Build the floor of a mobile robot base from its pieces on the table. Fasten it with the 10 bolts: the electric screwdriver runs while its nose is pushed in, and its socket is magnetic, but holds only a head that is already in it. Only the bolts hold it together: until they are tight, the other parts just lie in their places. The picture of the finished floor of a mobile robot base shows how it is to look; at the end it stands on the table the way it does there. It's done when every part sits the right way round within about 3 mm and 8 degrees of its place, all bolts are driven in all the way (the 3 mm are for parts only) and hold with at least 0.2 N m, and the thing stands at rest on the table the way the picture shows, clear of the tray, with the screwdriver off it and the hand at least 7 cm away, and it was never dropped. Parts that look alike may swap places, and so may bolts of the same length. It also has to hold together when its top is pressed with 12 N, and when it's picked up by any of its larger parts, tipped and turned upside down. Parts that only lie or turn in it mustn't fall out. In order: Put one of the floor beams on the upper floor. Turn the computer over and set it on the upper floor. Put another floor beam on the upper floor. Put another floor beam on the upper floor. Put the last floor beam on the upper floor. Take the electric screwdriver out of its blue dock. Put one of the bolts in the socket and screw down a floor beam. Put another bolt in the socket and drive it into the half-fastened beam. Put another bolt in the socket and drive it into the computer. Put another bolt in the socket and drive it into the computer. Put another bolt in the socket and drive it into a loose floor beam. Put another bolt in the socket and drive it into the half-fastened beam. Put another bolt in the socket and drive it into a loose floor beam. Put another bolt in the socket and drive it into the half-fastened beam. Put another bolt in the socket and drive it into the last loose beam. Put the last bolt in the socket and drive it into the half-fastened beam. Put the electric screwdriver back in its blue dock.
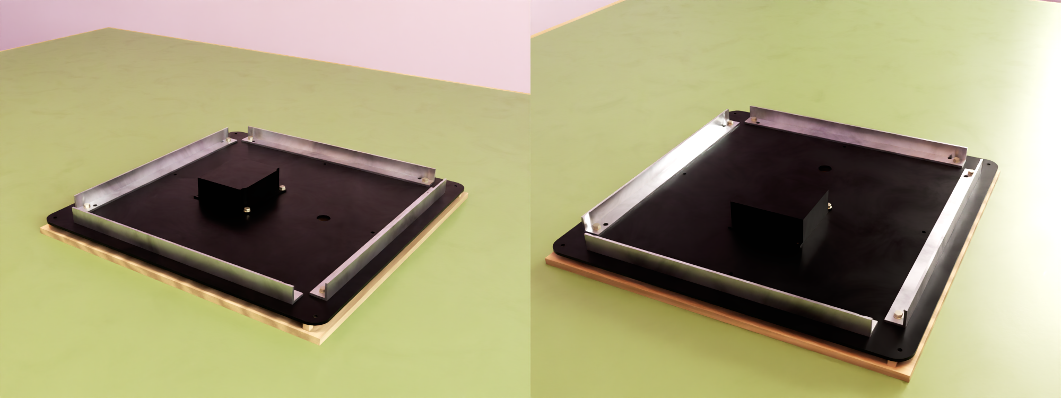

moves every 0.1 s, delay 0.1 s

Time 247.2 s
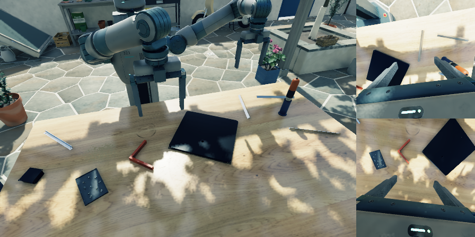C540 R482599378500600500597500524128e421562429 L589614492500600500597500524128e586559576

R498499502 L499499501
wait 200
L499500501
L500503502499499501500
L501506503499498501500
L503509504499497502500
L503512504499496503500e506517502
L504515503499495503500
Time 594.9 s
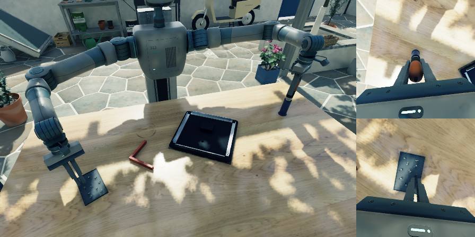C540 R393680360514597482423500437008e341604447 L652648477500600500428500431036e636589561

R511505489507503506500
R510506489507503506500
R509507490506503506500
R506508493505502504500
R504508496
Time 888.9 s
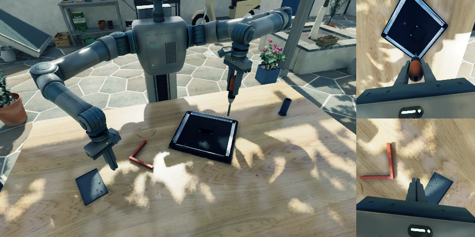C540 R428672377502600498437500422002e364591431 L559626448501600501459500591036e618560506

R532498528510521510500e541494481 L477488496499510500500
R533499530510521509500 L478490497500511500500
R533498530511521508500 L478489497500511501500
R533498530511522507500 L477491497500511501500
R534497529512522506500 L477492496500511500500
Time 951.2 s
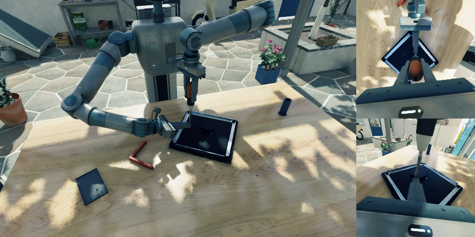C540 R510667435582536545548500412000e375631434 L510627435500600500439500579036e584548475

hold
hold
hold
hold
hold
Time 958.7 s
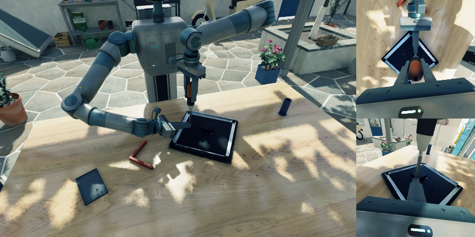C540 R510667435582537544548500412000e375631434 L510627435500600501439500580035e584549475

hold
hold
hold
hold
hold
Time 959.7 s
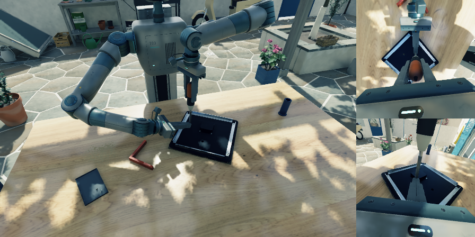C540 R510667435582537545548500412000e375631434 L510627435500600500439500580035e584549475

hold
hold
hold
hold
hold
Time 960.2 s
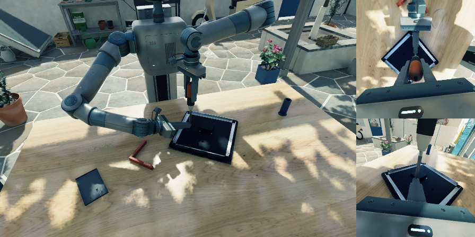C540 R510667435582537544548500412000e375631434 L510627435500600500439500580035e584548475

hold
hold
hold
hold
hold
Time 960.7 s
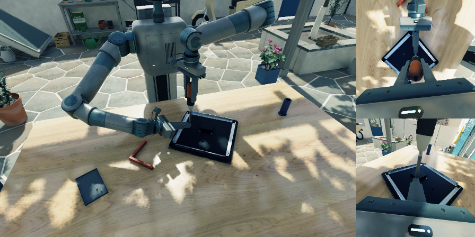C540 R510667435582536545548500412000e375631434 L510627435500600501439500580035e584549475

hold
hold
hold
hold
hold
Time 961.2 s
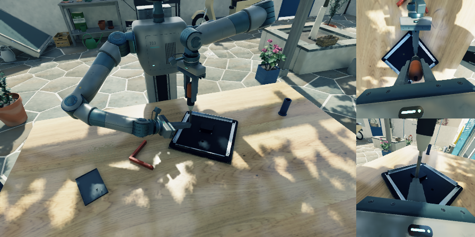C540 R510667435582536545548500412000e375631434 L510627435500600500439500580035e584549475

hold
hold
hold
hold
L500499501
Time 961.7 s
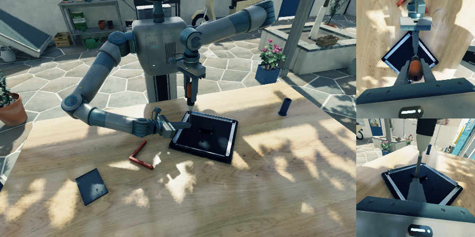C540 R510667435582537545548500412000e375631434 L510627435500600501439499580035e584549475

L500498501
hold
hold
hold
hold
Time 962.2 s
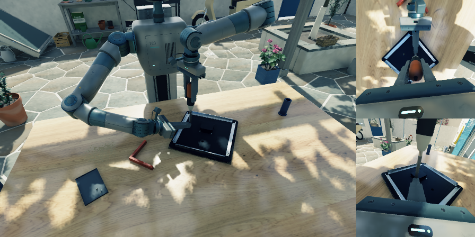C540 R510667435582536545548500412000e375631434 L510627435500600501439500580035e584548475

hold
L500499501
L500498501
hold
hold
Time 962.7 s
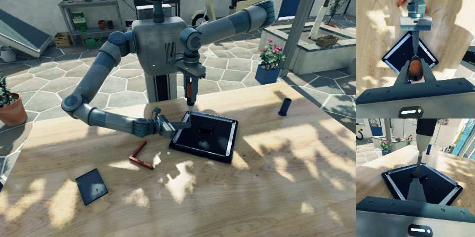C540 R510667435582536545548500412000e375631434 L510626435500600501439500580035e584548475

hold
hold
hold
hold
hold
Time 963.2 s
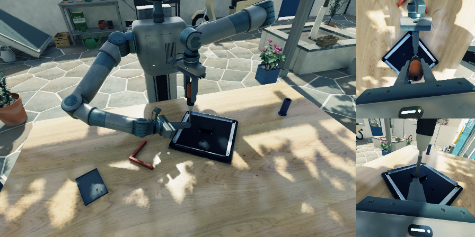C540 R510667435582536545548500412000e375631434 L510626435500600500439500580035e584548475

hold
hold
hold
hold
hold
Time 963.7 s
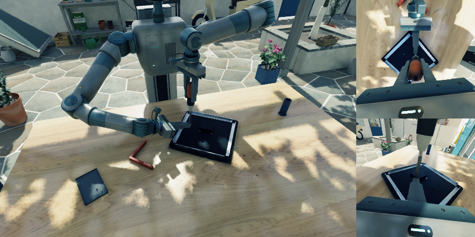C540 R510667435582537544548500412000e375631434 L510626435500600500439500580035e584548475

hold
L501500501
L501499501
hold
hold
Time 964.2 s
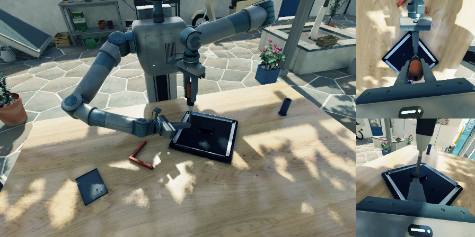C540 R510667435582537545548500412000e375631434 L510627435500600501439500579035e584549475

L500498501
hold
hold
hold
hold
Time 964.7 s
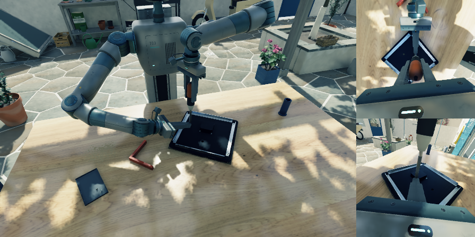C540 R510667435582536545548500412000e375631434 L510626435500600501439500580035e584549475

hold
hold
hold
hold
hold
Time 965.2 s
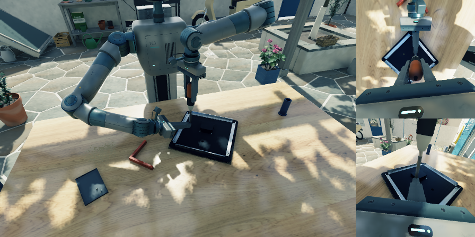C540 R510667435582537545548500412000e375631434 L510626435500600501439499580035e584549475

hold
hold
hold
hold
hold
